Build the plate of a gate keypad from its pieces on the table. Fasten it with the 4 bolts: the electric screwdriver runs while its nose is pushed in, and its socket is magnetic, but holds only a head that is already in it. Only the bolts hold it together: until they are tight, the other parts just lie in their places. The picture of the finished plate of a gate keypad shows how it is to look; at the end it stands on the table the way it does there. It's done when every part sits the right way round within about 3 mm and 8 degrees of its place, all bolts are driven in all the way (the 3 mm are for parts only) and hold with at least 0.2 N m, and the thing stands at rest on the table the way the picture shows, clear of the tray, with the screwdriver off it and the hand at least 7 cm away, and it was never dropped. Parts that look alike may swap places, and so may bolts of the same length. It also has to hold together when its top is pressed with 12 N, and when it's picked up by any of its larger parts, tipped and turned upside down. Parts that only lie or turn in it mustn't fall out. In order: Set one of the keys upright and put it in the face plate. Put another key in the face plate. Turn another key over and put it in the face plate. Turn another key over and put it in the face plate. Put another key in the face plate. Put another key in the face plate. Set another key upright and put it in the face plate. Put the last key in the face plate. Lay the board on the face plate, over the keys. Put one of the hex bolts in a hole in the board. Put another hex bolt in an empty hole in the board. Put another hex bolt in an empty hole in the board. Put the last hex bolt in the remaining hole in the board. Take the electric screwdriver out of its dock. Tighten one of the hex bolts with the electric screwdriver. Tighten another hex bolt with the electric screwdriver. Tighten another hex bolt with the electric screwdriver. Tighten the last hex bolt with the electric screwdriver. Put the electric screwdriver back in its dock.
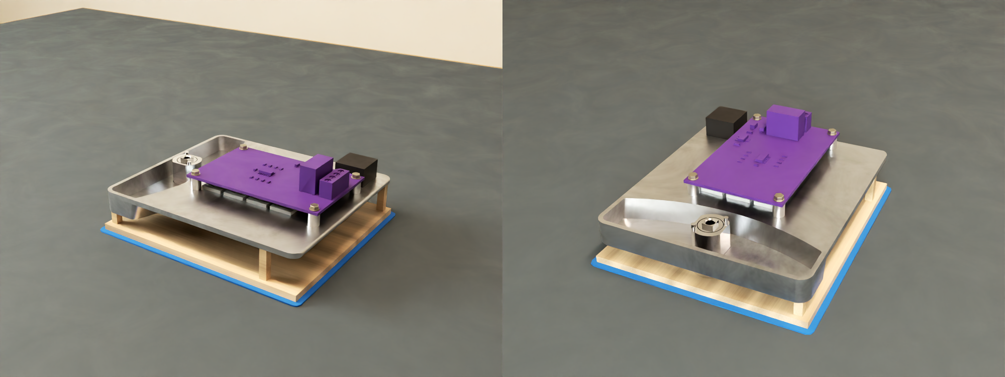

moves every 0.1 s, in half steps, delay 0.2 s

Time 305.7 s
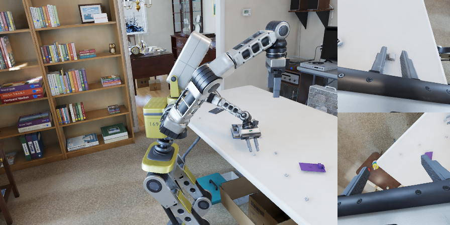C521 R589579479501600500519500598110e527558467 L607699574506567426400500492030e557642665

hold
hold
L501500502500500500481
hold
hold
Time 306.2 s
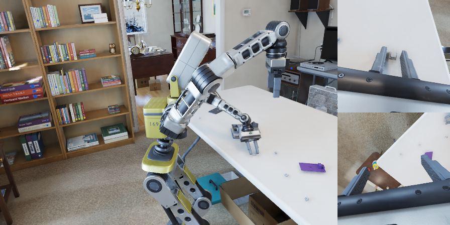C521 R589579479501600500519500598110e527558467 L607702573506567426400500492030e557643665

hold
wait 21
L500494500
L499490498505500497500
L499488498517504494500
L496488497530508489500
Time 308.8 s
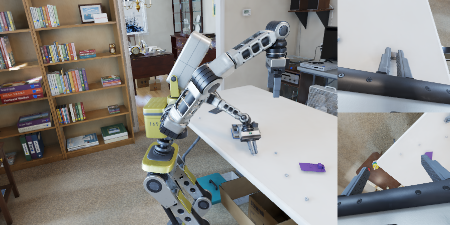C521 R589579479501600500519500598110e527558467 L607702574506567426400500492014e557643665

L497492495548512485500
L497496495563514482500
L498500496569518481500
L499502498572520484500e572484419
L500502500576520487500
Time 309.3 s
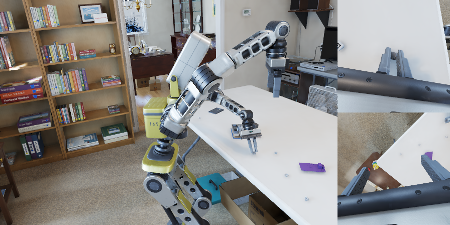C521 R589579479501600500519500598110e527558467 L606699573510588453401513503014e565638660

L500502500577520488500
L497506499573522495500
L496504497568520497500
L496504497555516499500
L498506496540510500500
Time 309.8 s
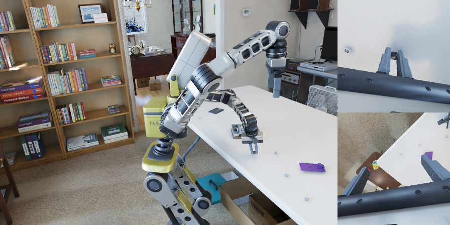C521 R589579479501600500519500598110e527558466 L606700572518597517406512532014e583635633

L497512499522506500500
L497512499509502500500
L498510501
L500506500
L500504500
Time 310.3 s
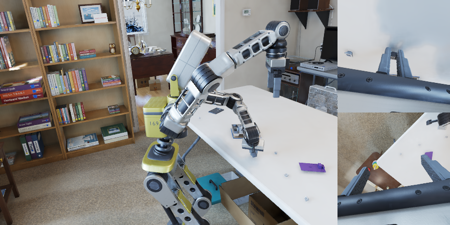C521 R589579479501600500519500598110e527558466 L606702572522586545409501542014e586636616

L500502500500500500516
hold
hold
hold
hold
